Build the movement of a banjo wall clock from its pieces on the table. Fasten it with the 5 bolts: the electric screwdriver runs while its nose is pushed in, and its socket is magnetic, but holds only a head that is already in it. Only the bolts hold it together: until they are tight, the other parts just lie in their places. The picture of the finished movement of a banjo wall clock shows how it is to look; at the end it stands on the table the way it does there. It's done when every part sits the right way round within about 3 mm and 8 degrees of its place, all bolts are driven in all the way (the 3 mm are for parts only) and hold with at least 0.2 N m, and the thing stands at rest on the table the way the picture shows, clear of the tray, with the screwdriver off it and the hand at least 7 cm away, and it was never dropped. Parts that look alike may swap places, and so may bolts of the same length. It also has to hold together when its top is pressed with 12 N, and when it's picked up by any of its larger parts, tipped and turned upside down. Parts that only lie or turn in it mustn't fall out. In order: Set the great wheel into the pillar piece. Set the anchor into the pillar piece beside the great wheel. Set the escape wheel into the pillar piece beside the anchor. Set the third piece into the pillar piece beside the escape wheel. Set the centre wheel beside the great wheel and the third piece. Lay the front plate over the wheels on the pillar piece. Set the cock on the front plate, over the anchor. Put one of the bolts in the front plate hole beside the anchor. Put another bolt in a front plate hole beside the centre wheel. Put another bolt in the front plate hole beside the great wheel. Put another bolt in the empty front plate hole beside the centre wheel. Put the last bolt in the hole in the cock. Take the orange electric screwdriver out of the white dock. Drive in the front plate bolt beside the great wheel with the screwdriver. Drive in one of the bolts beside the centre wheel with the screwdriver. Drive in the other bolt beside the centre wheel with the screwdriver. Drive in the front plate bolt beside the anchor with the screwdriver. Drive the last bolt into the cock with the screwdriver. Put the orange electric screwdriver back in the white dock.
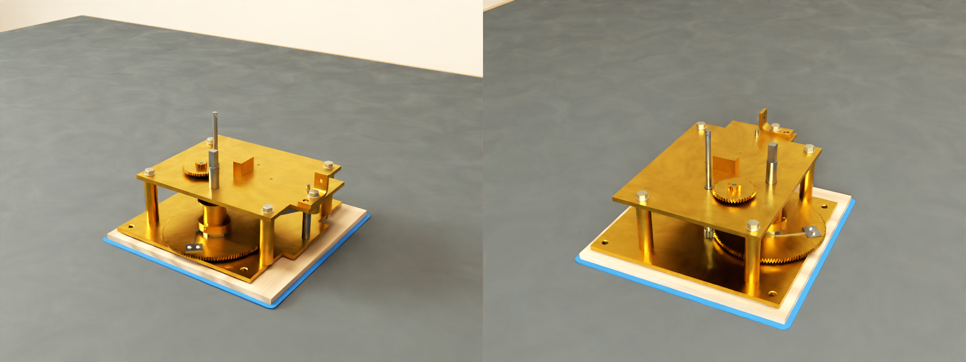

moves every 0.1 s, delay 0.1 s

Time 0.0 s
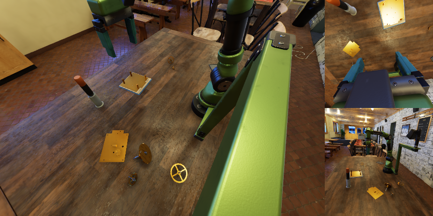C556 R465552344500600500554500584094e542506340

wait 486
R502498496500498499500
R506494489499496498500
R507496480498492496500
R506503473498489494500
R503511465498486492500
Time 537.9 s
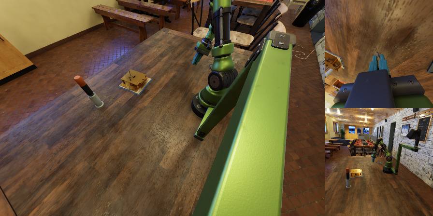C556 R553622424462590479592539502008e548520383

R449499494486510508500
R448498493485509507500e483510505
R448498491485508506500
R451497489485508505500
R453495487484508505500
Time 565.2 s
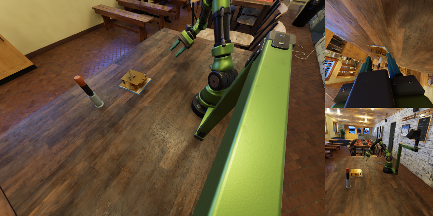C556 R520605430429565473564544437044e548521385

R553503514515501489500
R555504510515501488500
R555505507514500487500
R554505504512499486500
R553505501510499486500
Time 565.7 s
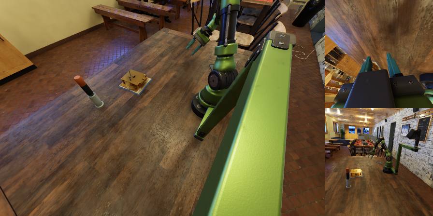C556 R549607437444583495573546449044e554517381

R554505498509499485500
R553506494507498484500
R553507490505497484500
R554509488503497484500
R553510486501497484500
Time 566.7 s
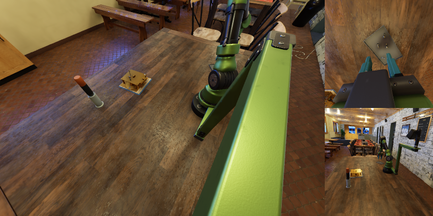C556 R602616425493600503593507463044e560515378

R511509493498499497500
R504505497499500499500
hold
hold
hold
hold
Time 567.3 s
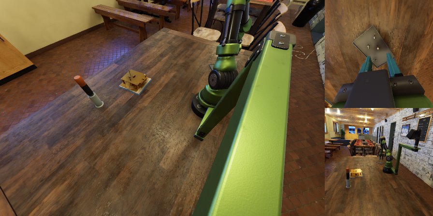C556 R608620421500600499593500464044e561516381

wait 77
R500502500500500500488
R500509500
R499516500499500500473
R499520500
R499521500500500500480
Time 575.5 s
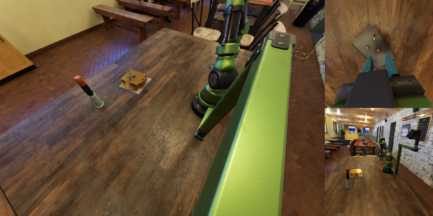C556 R608624421500600498593500464029e561518383

R499518500500500500500
R499514501
R500508501
R500504500
R500502500
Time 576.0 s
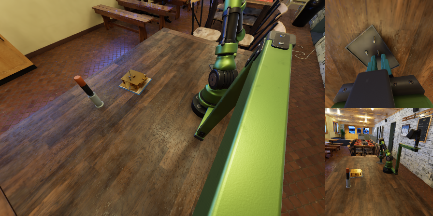C556 R607632421500600498593500464016e562521388

hold
R500501500
R500501501
hold
R500500500
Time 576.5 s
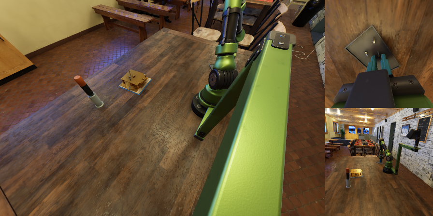C556 R607633422500600498593500464016e562522389

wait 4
R500502500
R501503500
R501504500
R501503500
R501503499
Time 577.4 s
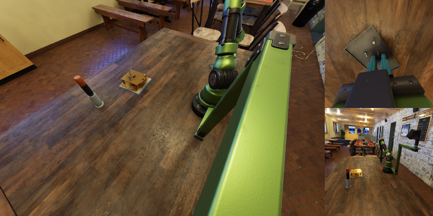C556 R608634421499600498593500464016e563522389

hold
R500501500
R500500500
hold
hold
hold
hold
R500500500500500500484
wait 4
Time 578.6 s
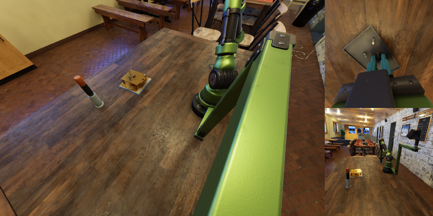C556 R608634421499600498593500464009e563523390

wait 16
R500499500
R500492500
R498482502
R490473507500500502500
R480470513499501504500
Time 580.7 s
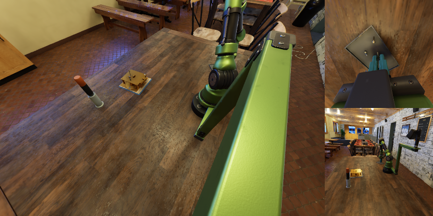C556 R607631422500600498593500464008e562521388

R469476520499502505500
R460487526498502507500
R454496526498502508500
R451501522498502508500
R449503519497502509500
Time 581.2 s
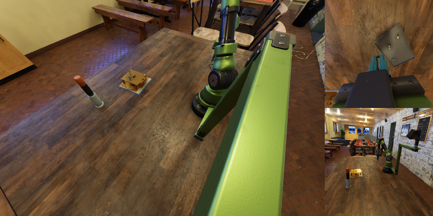C556 R590621432489599496592508461008e556519385

R449503517496502509500
R449502514496502508500
R447502512496502508500
R447503510495502509500
R447505507494502509500e485512508
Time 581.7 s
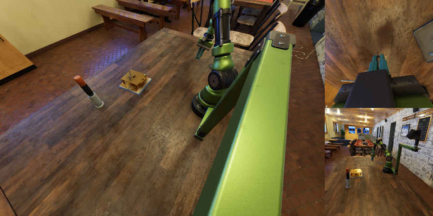C556 R562622441474596490588519457008e550523388

R446505503494502509500
R446504500493502508500
R445502497492502508500
R443501495492502508500
R444499494492502508500
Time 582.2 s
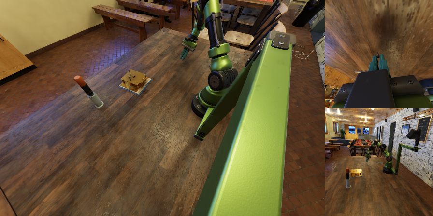C556 R536624442461590480584525451008e542529392

R445497492491502508500
R446497489490502507500
R445498486490501507500
R447497483489501507500
R450495482488501507500
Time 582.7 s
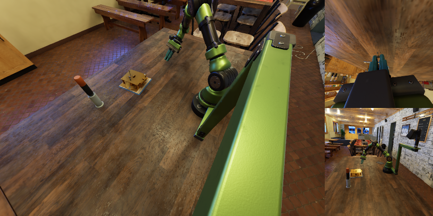C556 R503623437448578466578527443008e534533393

R451494481488501507500
R452493480487501507500
R451492478486501507500
R452491476486500506500
R454490474485500505500e483513497
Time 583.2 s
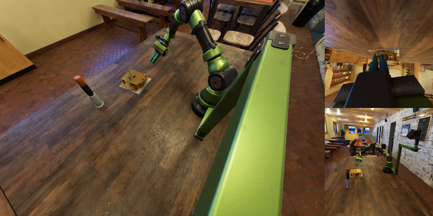C556 R479620427439563451574523437008e527539393

R456488473484500505500
R457486470484499506500
R458485469484498505500
R463487472484498504500
R471490477485498504500
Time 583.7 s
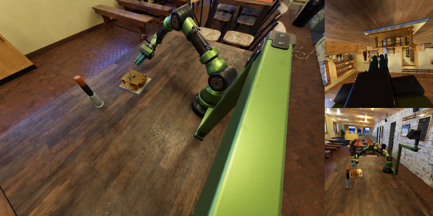C556 R452613410435538434574509433008e519546392

R480495484489499503500
R486499490493499501500
R493500495
R498501498499500500500
hold
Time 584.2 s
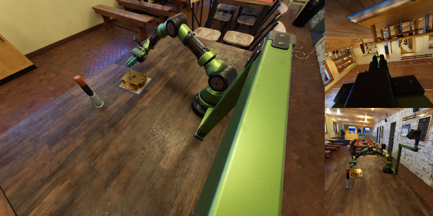C556 R442611402436523427575500434008e515552392

hold
hold
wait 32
R500502500500500501500
R500504500
R500505501
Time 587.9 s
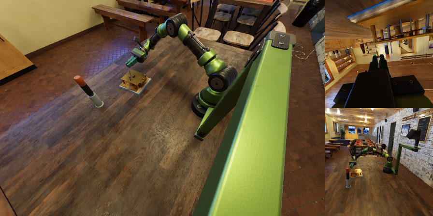C556 R442611402436523427575500434008e515552392

R500504501499500501500
R500504500
R500504499
R500503499500500501500
R500503499
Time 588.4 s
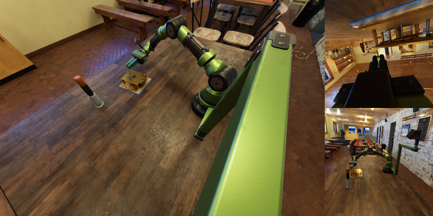C556 R442613402435521427575501434008e515554393

hold
hold
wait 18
R500501500
R500503500
R501503500
